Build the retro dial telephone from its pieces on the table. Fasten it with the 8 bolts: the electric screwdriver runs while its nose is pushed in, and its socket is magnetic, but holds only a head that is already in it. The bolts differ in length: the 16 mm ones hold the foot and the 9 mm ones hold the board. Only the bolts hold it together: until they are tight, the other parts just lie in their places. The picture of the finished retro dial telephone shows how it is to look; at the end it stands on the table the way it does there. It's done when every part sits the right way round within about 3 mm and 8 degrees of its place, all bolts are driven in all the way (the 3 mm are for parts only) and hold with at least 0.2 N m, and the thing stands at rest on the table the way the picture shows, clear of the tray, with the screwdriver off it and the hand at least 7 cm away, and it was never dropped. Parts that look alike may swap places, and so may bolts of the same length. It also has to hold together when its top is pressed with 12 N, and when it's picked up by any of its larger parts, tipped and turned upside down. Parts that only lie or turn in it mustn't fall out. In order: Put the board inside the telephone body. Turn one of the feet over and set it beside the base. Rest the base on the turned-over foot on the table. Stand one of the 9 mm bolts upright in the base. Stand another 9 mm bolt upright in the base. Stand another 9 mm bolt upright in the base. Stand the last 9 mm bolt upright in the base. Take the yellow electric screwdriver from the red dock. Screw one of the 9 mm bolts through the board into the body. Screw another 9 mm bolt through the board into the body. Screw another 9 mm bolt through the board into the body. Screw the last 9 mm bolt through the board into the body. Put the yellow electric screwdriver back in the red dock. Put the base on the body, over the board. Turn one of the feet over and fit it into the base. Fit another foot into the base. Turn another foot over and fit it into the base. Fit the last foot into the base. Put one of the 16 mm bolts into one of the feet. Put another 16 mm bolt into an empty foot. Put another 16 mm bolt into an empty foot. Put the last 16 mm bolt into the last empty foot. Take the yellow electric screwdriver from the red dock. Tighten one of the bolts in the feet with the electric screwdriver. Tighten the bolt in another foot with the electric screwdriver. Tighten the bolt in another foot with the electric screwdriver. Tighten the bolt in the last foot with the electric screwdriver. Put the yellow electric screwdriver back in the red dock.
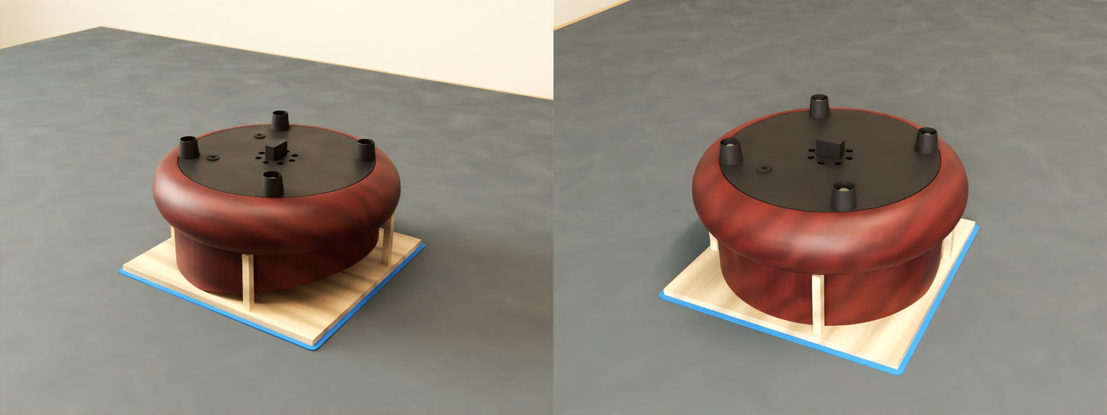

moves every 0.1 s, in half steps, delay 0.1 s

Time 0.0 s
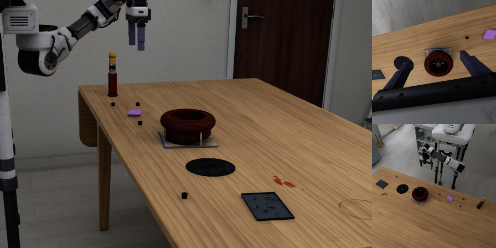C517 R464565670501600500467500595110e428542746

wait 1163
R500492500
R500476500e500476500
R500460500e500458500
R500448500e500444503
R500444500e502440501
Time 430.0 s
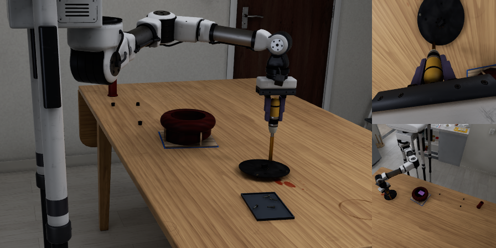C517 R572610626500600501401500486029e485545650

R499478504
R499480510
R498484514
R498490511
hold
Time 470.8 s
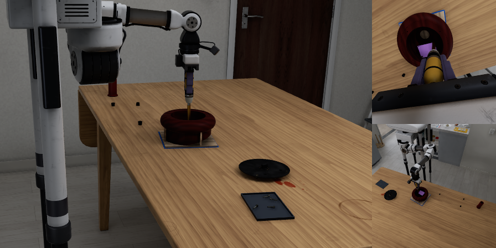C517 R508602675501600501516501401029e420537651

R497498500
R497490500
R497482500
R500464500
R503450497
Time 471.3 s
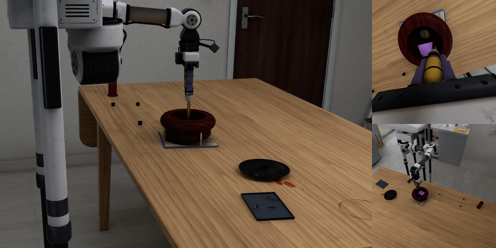C517 R507597675500600500516500401029e420535651

R510444485
R520446467
R534454442
R543466423
R549476413e537498509
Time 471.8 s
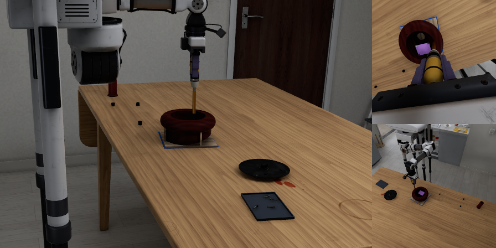C517 R514585663500600501516501401029e424528650

R550480411e544512517
R552486410
R552492410
R553496408
R553496408e567494502
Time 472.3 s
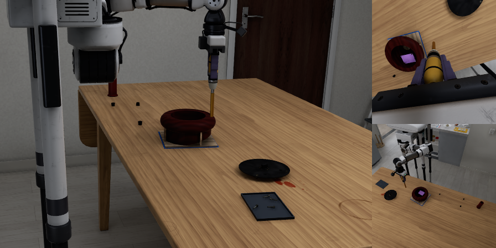C517 R528582639500600501516501401029e438526652

R552502410e574520509
R550508411
R550518411
R549528413e582504494
R548540417
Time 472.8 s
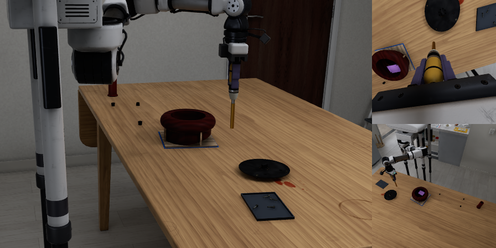C517 R542586616500600501516501401029e459529652

R545548423
R544554427
R542558430
R535558441
R525552456
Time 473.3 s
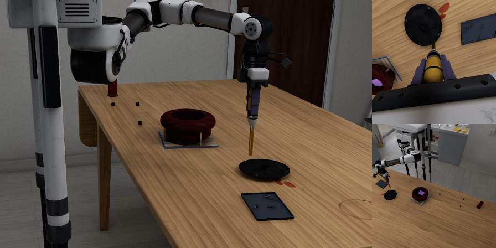C517 R554601597500600500516500401029e480533649

R511538475
R502526491
hold
hold
hold
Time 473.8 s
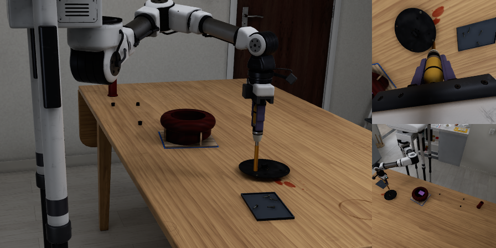C517 R555607594500600500516500401029e483536648

hold
hold
hold
hold
hold
hold
hold
hold
R500500500
hold
hold
hold
R500498500
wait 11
R504502501
R507508504
R507512504
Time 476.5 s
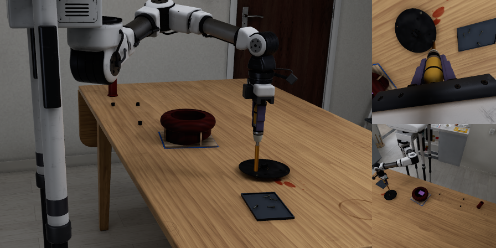C517 R556608594500600500516500401029e484537648

R504512501
R503508500
hold
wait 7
R498500499
R498502499500496500500
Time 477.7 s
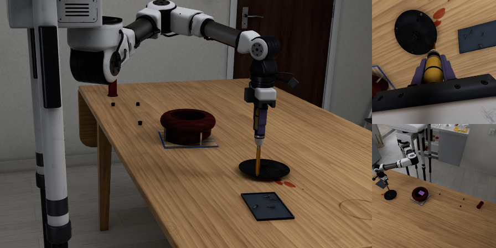C517 R557610594500600500516500401029e485538648

R498504499500482500500
R498504499500468500500
R501502498500462500500
R501500498500460500500
R501500498500460500500
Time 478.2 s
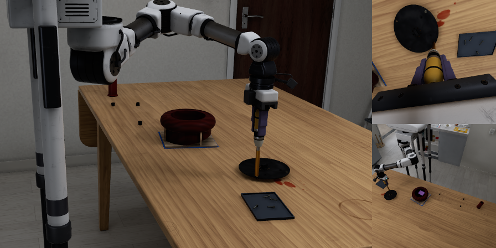C517 R557611594500600500538500408029e485537647

R498500499500462500500
R498498499500462500500
R498498499500462500500
R501498498500462500500
R501500498500462500500
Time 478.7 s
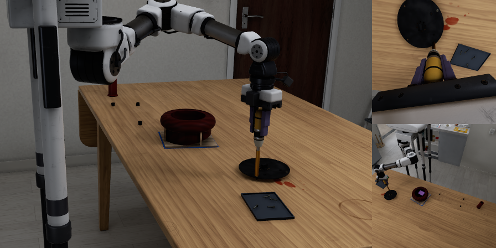C517 R557611594500600500569500427029e485534647

R500500500500460500500
R500498500500460500500e501498498
R500498500500462500500
R501498498500462500500
R501498498500462500500
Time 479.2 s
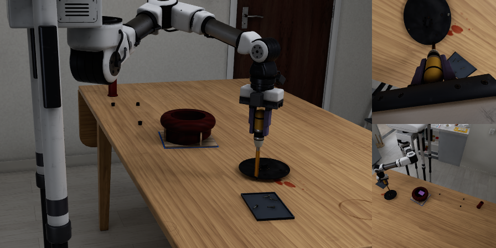C517 R557611594500600500590500456029e486533646

R501498498500462500500
R502498501500460500500
R502498501500460500500
R502500501500462500500
R502500501500462500500
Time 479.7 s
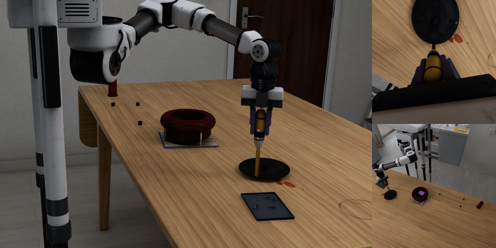C517 R557611594500600500600500491029e486530645

R503498500500462500500
R503496500500464500500
R500498500500478500500
hold
hold
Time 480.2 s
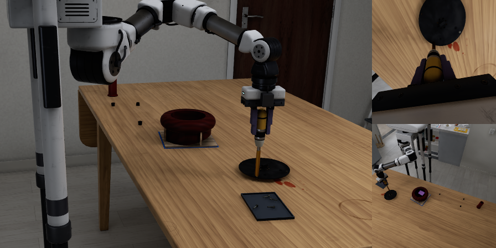C517 R558611594501600500598500519029e486529644

hold
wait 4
R500498500
R500492500
R501486498
R503480497e502504501
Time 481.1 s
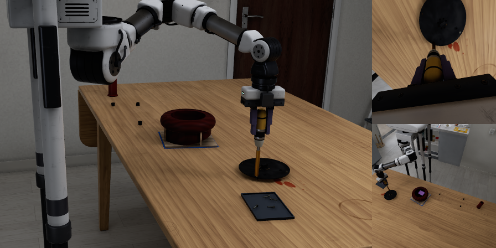C517 R558610594500600500598500519029e486528644

R504478493e503512503
R505482488e506516502
R503486484
Re506508500
hold
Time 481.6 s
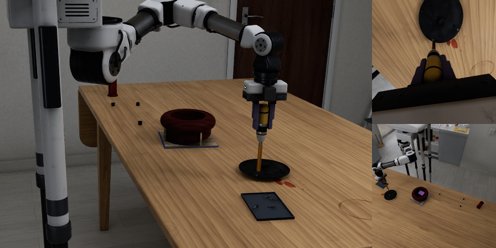C517 R558606591500600500598500519029e487531645

hold
R500498500
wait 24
R499500502
R499502504
R498506509
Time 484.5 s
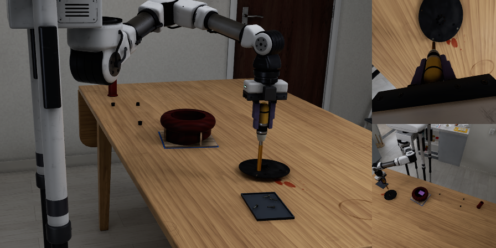C517 R558606591500600500598500519029e487531645

R497510513
R495514512
R496512507
R499508504
R502504501
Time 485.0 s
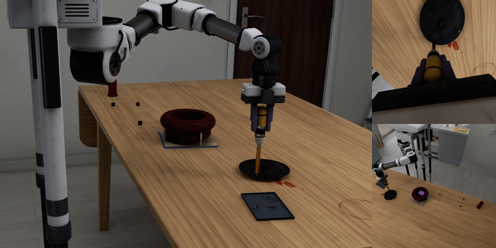C517 R558609594501600500598500518029e486533646

R500500500
hold
hold
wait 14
R503500500
hold
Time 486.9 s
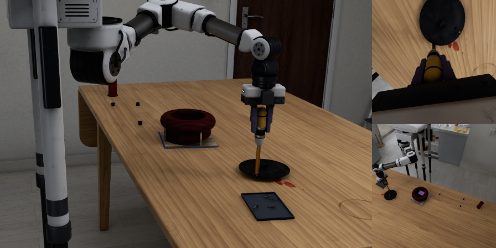C517 R558610594500600500598500519029e486533646

hold
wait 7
R498502499
R498504499500502500500
R499504502500514500500
R499502502500530500500
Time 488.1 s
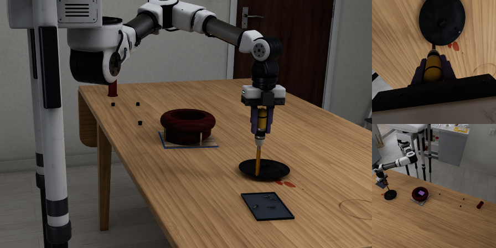C517 R558610594500600500599500517029e486534646

R499502502500538500500
R500502500500538500500
R500500500500538500500
R498498499500540500500
R497498500500540500500
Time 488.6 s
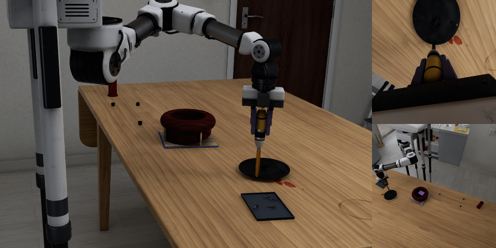C517 R558611594500600500598500483029e486536647

R499500502500538500500
R499500502500538500500
R499500502500538500500
R499498502501538498500
R500498500500538500500
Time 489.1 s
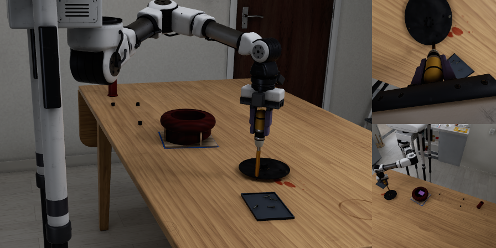C517 R557611594500600500586500449029e485537647

R498498499500540500500
R498498499500540500500
R499498502500538500500
R500498500500538500500
R500498500500538500500
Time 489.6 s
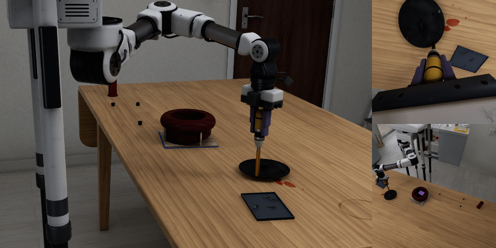C517 R557611594500600500562500422029e485539648

R500500500500538500500
R500500503500538500500
R500500503500540500500
R502498501500540500500
R500498500500536500500
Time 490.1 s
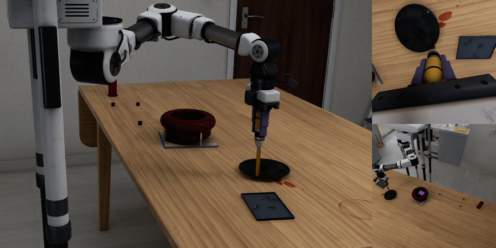C517 R557611594500600500530500405029e485541648

R500498500500524500500
hold
hold
hold
hold
hold
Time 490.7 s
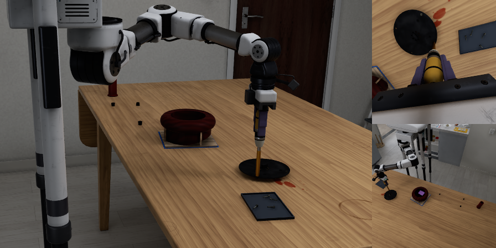C517 R557611594500600500516500401029e485541648

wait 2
R500496500
R500490500
R497484500
R493480499
R491480498
R489482498
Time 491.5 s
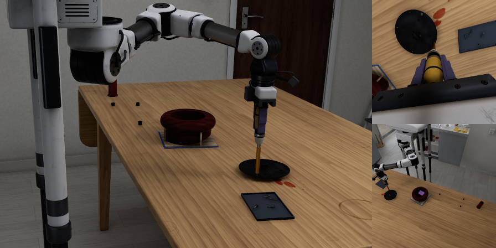C517 R556608594500600500516500401029e484539648

R489488498
hold
hold
hold
hold
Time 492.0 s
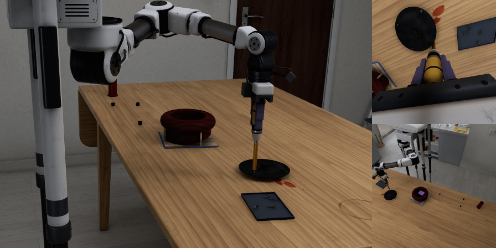C517 R555606594500600500516500401029e483538649

hold
hold
hold
hold
hold
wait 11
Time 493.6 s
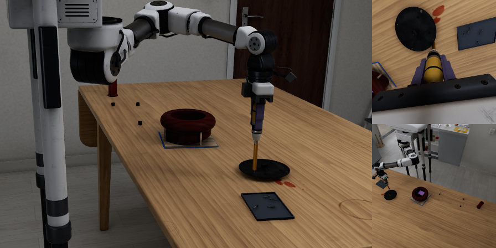C517 R555606594500600500516500401029e483538649

hold
hold
hold
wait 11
R495492506
R490484515
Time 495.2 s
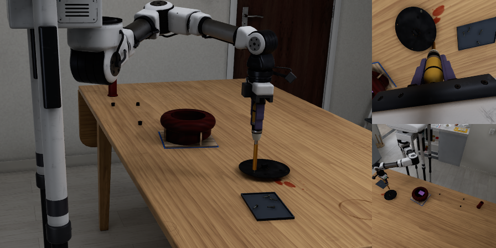C517 R554606594500600500516500401029e483538649

R481470528e464496514
R471456543
R461446561
R453440570
R447446576
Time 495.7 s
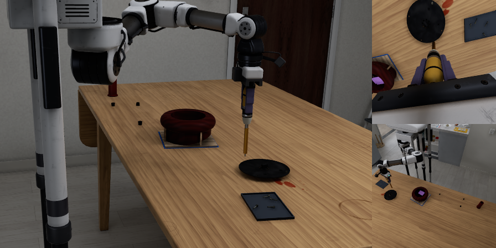C517 R546594607500600500517500401029e467535653

R445454579500500500500
R442464582
R442472585
R440482588
R440488591
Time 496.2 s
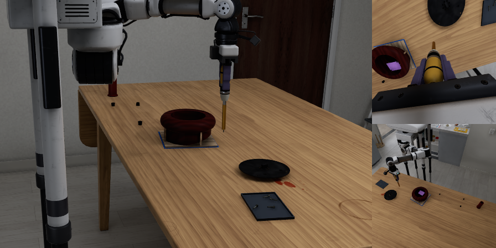C517 R530585629500600500516500401029e443534655

R440492591
R443496588
R443498588
R441500589
R438502590
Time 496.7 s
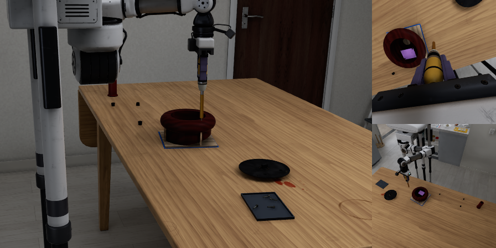C517 R514585653500600500516500401029e424538653

R440504591
R441508589
R442514585
R457528566
R476542540
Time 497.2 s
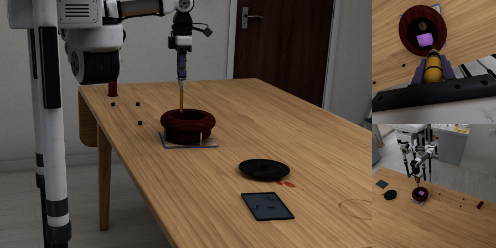C517 R499588675500600500517500401029e413543650

R491544516
R497534503
R500518497
hold
hold
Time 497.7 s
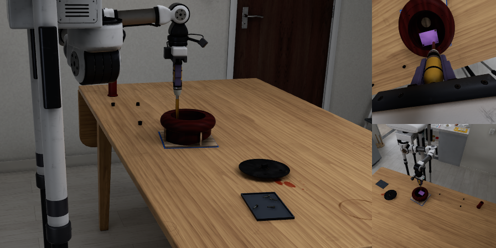C517 R498596677500600501516501401029e411546650

hold
hold
hold
hold
hold
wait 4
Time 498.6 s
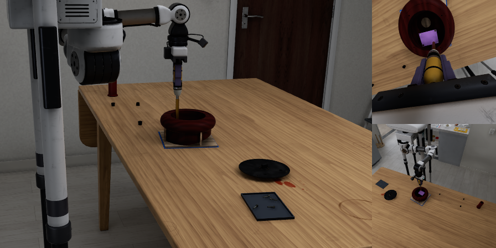C517 R498596677500600500517500401029e411546650

hold
hold
hold
hold
hold
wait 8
